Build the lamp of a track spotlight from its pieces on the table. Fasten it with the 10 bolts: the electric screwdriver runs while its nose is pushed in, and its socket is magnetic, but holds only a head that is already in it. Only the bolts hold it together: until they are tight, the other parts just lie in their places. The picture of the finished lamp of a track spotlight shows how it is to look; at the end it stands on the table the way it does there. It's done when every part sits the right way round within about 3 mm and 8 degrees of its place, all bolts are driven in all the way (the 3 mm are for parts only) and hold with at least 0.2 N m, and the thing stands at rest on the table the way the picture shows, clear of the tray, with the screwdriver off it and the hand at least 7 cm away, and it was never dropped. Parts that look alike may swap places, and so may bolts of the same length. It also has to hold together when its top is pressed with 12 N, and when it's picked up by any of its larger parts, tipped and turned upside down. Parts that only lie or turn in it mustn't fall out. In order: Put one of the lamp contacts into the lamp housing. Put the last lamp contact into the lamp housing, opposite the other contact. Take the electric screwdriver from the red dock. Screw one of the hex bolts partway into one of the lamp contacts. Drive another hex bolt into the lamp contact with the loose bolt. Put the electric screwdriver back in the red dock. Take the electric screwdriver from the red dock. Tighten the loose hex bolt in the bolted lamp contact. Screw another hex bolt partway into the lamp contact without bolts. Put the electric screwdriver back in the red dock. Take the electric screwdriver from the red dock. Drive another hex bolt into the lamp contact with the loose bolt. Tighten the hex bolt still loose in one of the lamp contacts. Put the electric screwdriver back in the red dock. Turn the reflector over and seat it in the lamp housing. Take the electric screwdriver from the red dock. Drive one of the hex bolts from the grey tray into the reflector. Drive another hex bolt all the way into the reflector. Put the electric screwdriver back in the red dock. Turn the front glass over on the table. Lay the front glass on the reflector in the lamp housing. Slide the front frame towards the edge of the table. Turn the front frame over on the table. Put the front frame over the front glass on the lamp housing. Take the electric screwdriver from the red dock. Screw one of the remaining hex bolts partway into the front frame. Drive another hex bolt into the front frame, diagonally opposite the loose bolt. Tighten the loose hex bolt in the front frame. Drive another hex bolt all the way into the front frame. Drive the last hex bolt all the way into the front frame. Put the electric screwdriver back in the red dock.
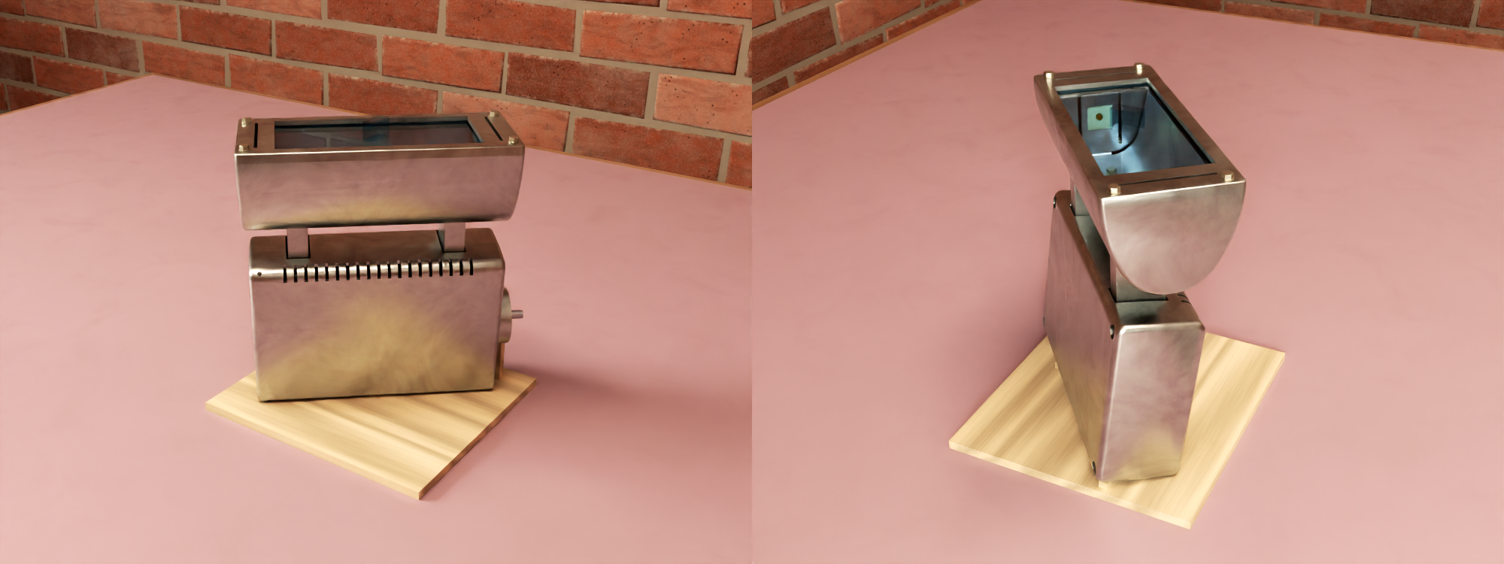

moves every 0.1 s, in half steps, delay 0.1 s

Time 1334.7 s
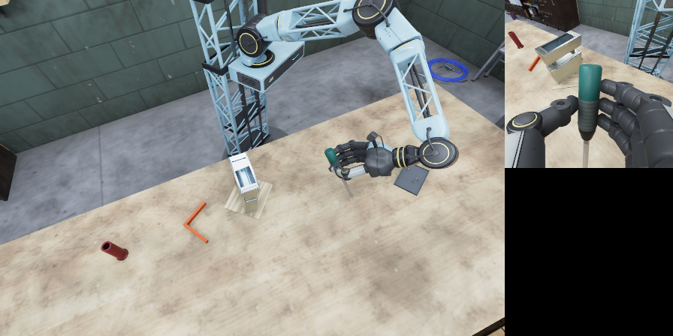C555 R551672372420550532545515588026t500474675i530523678m500523677r470523678e586594456

R417450479512486522500e500498500
R414452479511484520500
R416452483511484520500
R416452486511486520500
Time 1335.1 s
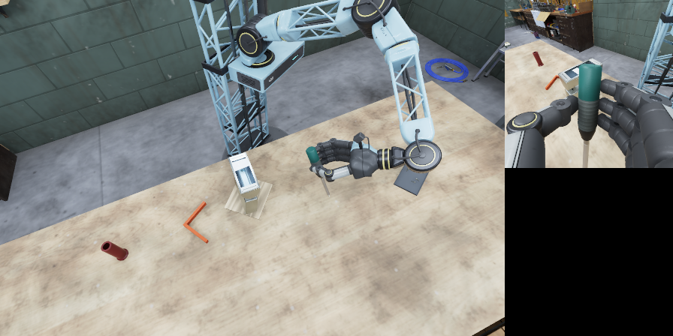C555 R533661367410535527533513593026t500474675i530523678m500523677r470523678e585592455

R415454489511486520500e505494512
R414452490509484522500
R415452494509484522500
R415454497511484520500
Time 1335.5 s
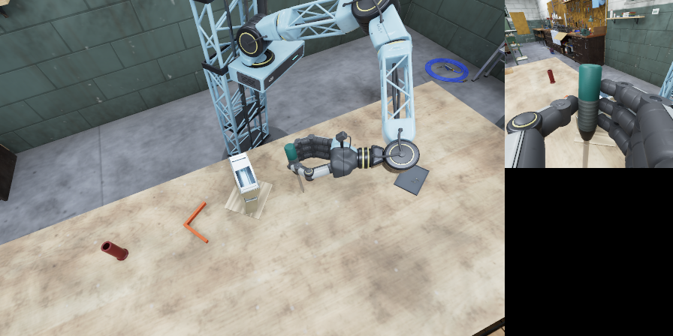C555 R514650364404519520522510597026t500474675i530523678m500523677r470523678e585590457

R417458498512484519500
R424462500509486519500
R435474501508488517500i500487496e510506510
R448488502507490513500
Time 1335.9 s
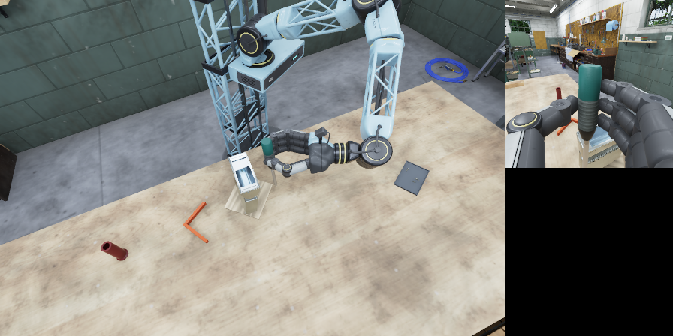C555 R496641364401504511511504599026t500474675i530523678m500523677r470523678e586589459

R462500503505492509500
R472506502503494506500
R484512501501496504500
R494516500
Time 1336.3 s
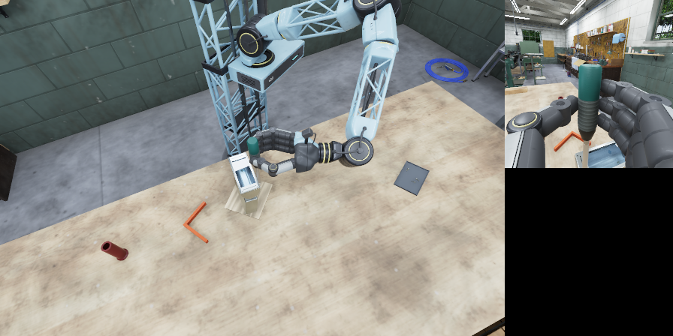C555 R488641364400498506506501600026t500474675i530523678m500523677r470523678e587591459

R497514500
R499510501
hold
hold
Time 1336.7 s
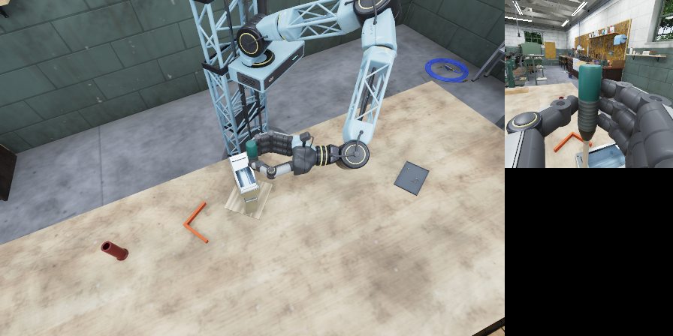C555 R488644364400497506506501600026t500474675i530523678m500523677r470523678e587592458

hold
hold
hold
hold
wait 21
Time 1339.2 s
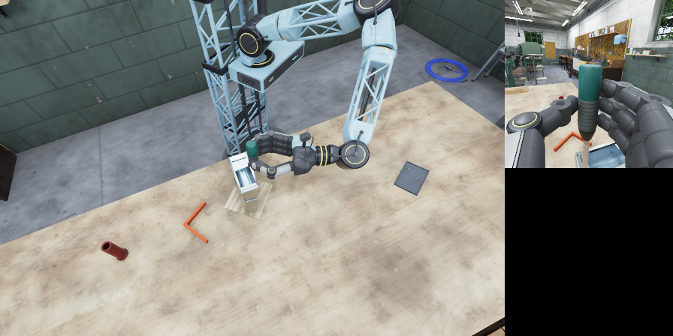C555 R488644364400497506506501600026t500474675i530523678m500523677r470523678e587592458

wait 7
R500500500
R499502501501500501500
R499504501
R497504500
R499504499
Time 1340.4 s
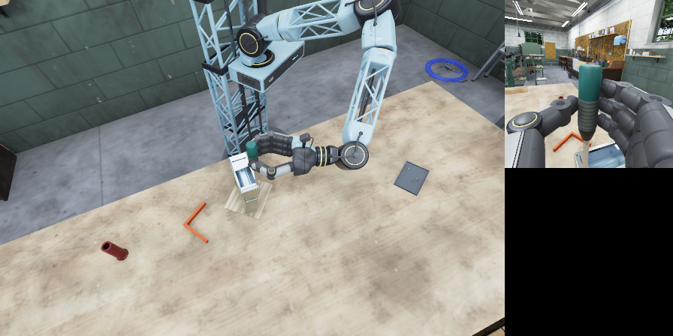C555 R488645364400497506506500600026t500474675i530523678m500523677r470523678e587593458

R500502500
hold
hold
hold
Rm500489497
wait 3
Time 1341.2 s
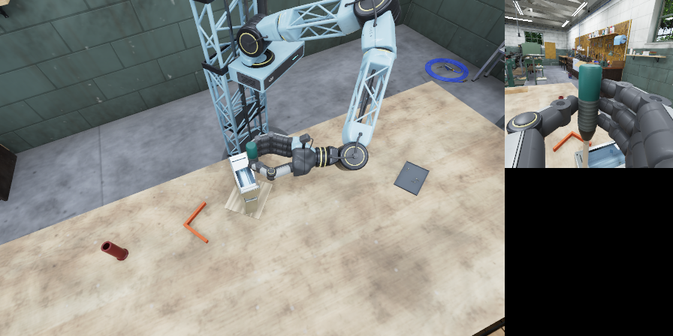C555 R488646364400497506506500600026t500474675i530523678m500523678r470523678e587593458

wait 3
Rt500522492
hold
hold
Rr500485494
hold
hold
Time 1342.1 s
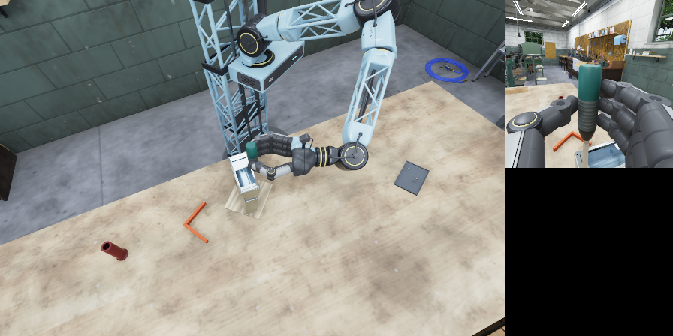C555 R488646364400497506506500600026t500474675i530523678m500523678r470522678e587593458

hold
Rt500523491r500486495
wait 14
R500500503
R500502503
R500502500
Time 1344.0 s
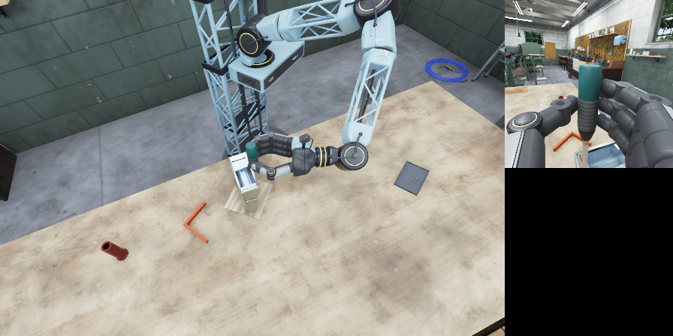C555 R488646364400497506506500600026t500474675i530523678m500523678r470522678e587593458

R500502500
R500502500
R500502500
R500504500
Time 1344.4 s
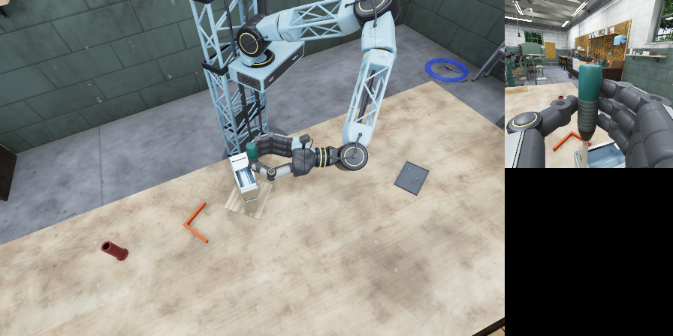C555 R488646364400497506506500600026t500474675i530523678m500523678r470522678e587594457

hold
R499500501
hold
hold
hold
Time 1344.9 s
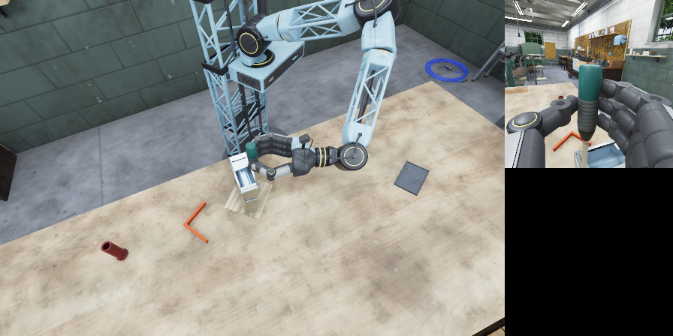C555 R488646364400497506506501600026t500474675i530523678m500523678r470522678e587593458

hold
hold
hold
hold
hold
hold
hold
hold
hold
Rr500487496
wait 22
R500498500
hold
R500498500
hold
R500500500
